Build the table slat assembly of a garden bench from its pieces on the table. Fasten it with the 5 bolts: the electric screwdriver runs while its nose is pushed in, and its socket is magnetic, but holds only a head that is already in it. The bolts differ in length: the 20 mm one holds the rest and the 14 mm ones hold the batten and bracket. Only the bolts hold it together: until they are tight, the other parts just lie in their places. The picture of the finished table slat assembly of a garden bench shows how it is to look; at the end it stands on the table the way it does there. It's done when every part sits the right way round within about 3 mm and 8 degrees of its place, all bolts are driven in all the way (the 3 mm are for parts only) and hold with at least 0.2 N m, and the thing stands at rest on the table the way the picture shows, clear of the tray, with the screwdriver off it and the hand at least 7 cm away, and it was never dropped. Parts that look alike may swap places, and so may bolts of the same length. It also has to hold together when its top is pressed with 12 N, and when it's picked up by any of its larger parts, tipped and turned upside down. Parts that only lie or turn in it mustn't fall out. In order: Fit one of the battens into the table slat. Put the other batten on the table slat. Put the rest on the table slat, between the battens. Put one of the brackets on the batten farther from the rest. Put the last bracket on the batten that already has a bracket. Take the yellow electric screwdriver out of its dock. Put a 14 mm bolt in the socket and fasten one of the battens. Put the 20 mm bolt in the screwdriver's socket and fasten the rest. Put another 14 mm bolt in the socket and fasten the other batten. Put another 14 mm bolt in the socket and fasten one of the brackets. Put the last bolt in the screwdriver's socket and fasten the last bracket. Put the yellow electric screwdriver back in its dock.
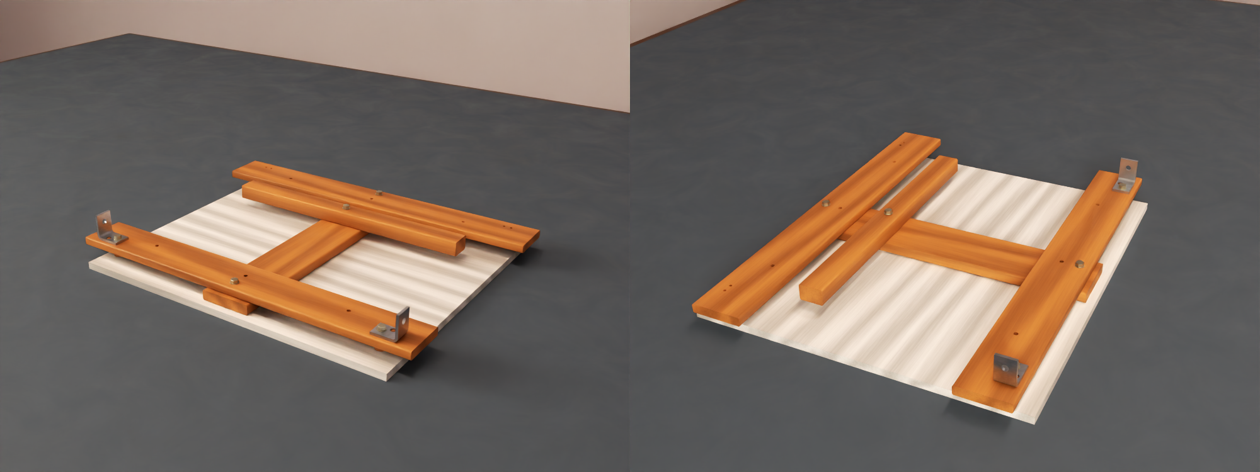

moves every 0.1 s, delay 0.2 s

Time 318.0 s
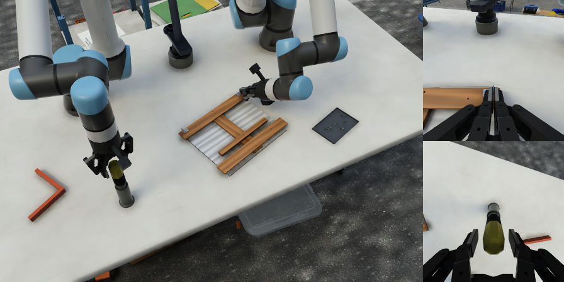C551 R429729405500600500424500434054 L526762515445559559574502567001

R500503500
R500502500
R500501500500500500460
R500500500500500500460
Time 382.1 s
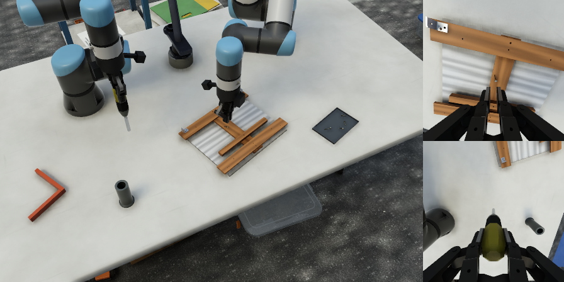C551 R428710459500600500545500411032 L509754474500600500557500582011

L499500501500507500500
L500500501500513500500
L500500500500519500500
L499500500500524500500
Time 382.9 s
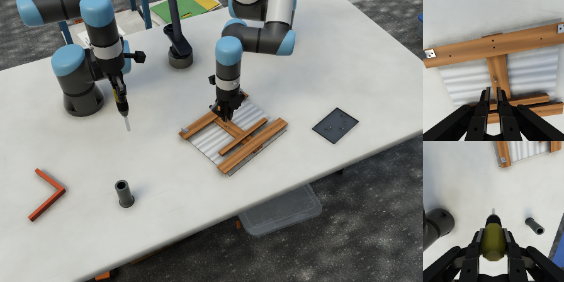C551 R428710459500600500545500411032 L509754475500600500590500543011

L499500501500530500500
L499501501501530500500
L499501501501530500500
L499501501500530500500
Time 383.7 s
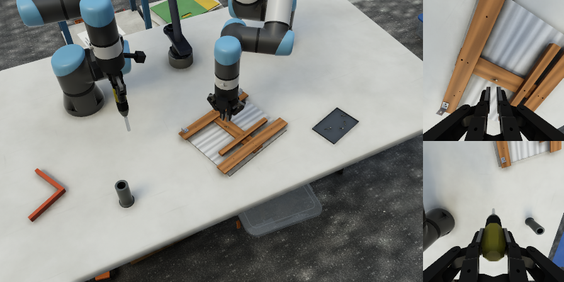C551 R428710459500600500545500411032 L508754475500600500589500454011

L499501501500529500500
L499501501500530500500
L499501501500530500500
L499501501500530500500
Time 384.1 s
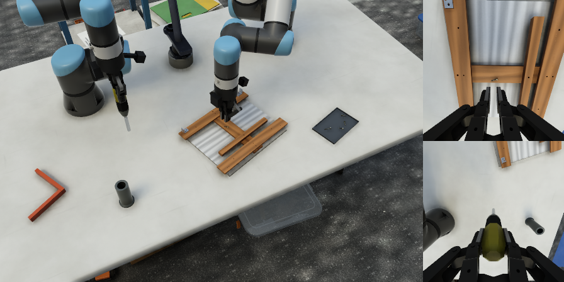C551 R428710459500600500545500411032 L507755476500600500560500420011

L499501501500530500500
L499501501500530500500
L499502501500530500500
L499502501500529500500
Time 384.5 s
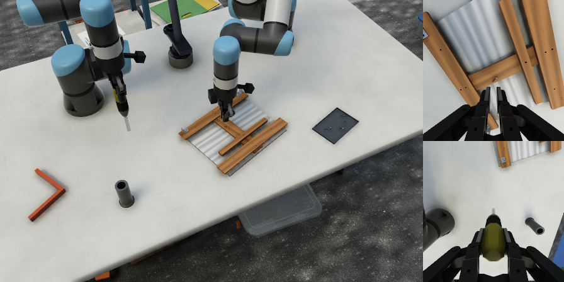C551 R428710459500600500545500411032 L507755476500600500518500402011

L499502501500530500500
L499503501500530500500
L500505501500526500500
L500507501500515500500
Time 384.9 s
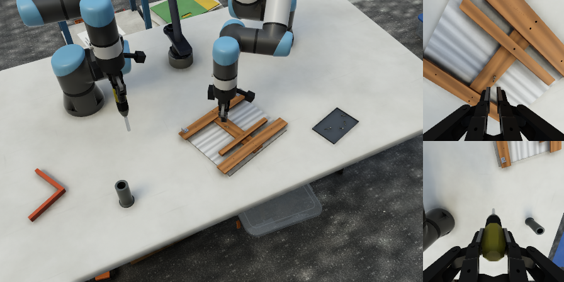C551 R428710459500600500545500411032 L506757477500600500474500403011

L500508500
L500507500
L500504500500500500500
hold
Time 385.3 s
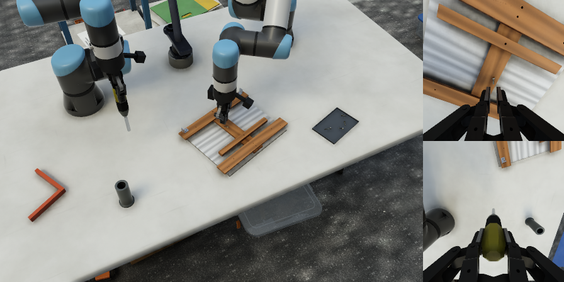C551 R428710459500600500545500411032 L506760477500600500461500408011

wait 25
L500501500
L499502500
L499504501
L499504501500501500500
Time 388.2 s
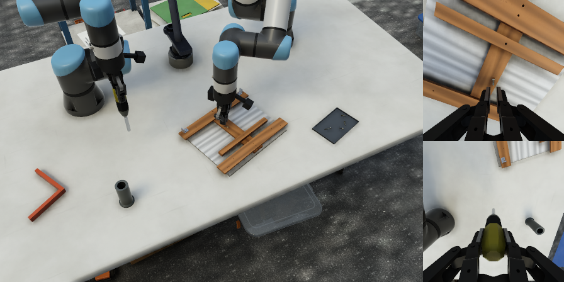C551 R428710459500600500545500411032 L506760477500600500461500408011

L499504501
L499504500500501500500
L499505500
L499505500
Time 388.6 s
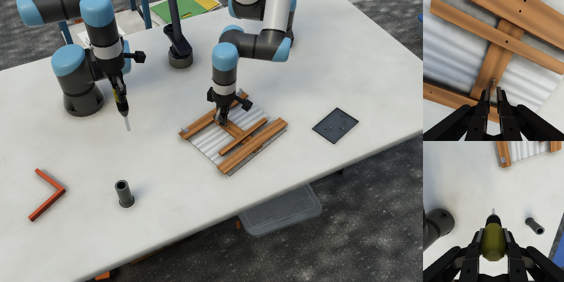C551 R428710459500600500545500411032 L506762477500600500460500408011

L500505500
L500505500
L500505500
hold
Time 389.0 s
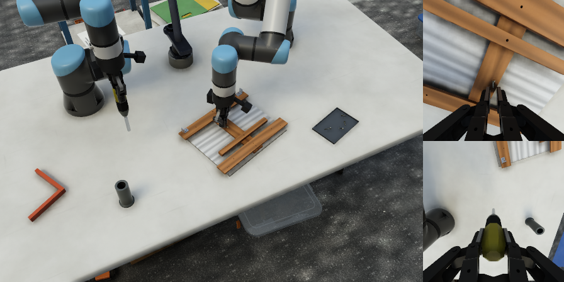C551 R428710459500600500545500411032 L505764477500600500460500409011

L500502500
hold
L500502500
L500502500
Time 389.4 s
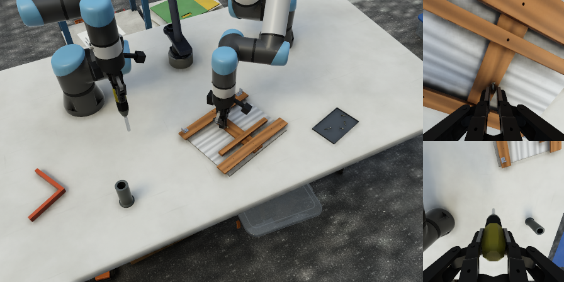C551 R428710459500600500545500411032 L505765477500600500460500409011

L500500500
hold
hold
hold
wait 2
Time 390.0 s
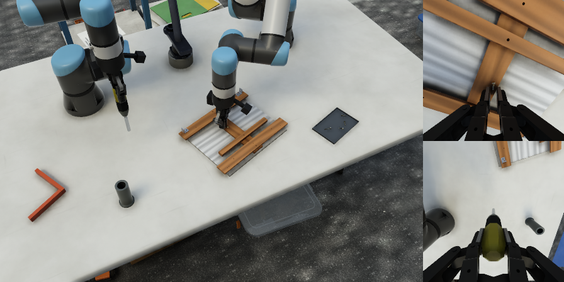C551 R428710459500600500545500411032 L505765477500600500460500409011

hold
L500499500
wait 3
L500501500
L500501500500500500489
hold
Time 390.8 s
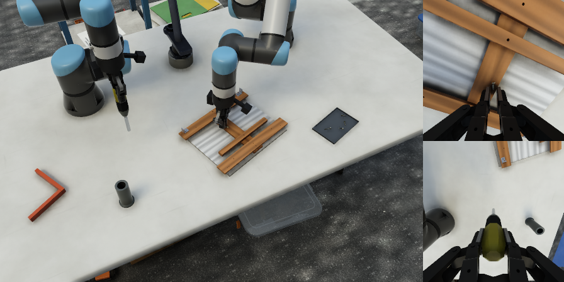C551 R428710459500600500545500411032 L505765477500600500460500409011

hold
hold
hold
hold
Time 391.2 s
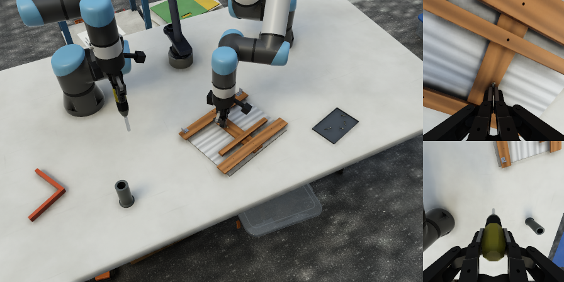C551 R428710459500600500545500411032 L505765477500600500460500409002

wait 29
L500500500
L500498500
L500495500500499500500
L500492500501496501500
L500491500502491502500
L501492500503482505500
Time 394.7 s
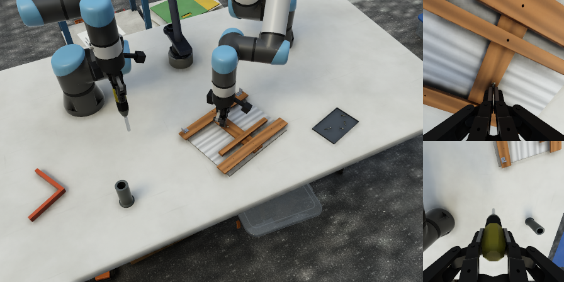C551 R428710459500600500545500411032 L505763477499600500462500407002

L501494500504475506500
L501496501505471507500
L501496500506471507500
L502497500507471507500
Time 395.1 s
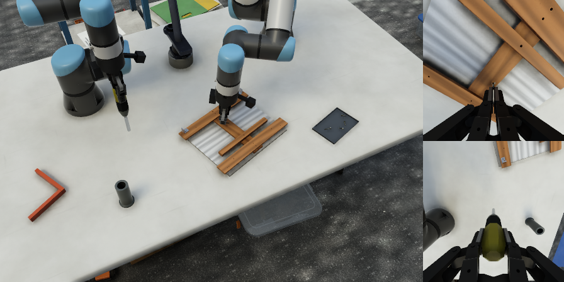C551 R428710459500600500545500411032 L506761477491599504495504400002

L502497500507471506500
L502497500508471506500
L501497500508472506500
R501497500 L501497501509472506500
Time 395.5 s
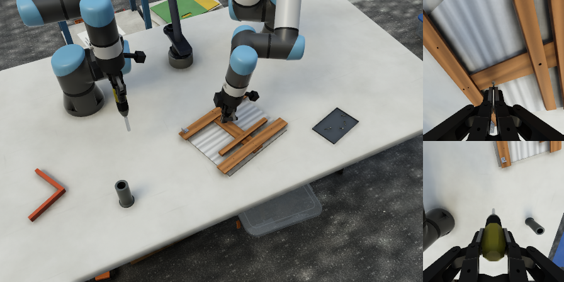C551 R428710459500600500545500411032 L507759477479597508537516409002

R504495501 L501497501510472506500
R509492503500500498500 L502498500510472506500
R515490505500500496500 L501498500511473505500
R526489507501500494500 L501498500511473505500
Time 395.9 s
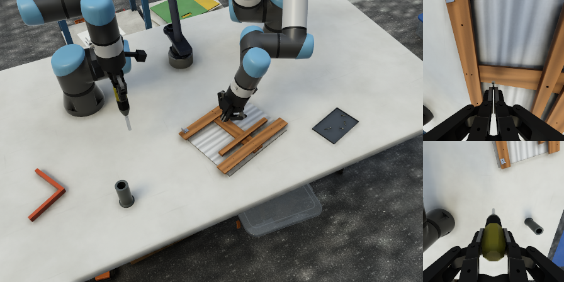C551 R430709460501600500545499411032 L507758478467594510569532435002

R537490509501500492500 L501498500512473506500
R543491511501500491500 L501498500513473506500
R546493513500500490500 L501497500513473506500
R547496514501500489500 L501497500513474506500
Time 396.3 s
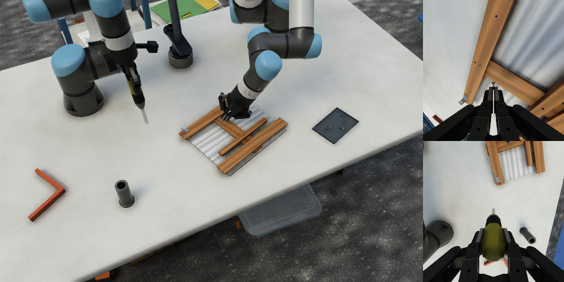C551 R444705464511599501545495411032 L508757478455589511585546475002

R548498514501500488500 L501497500514474506500
R547499514501500488500 L501498500515475506500
R547501515501500489500 L501498500516475506500
R545502514501500490500 L501498500516475506500
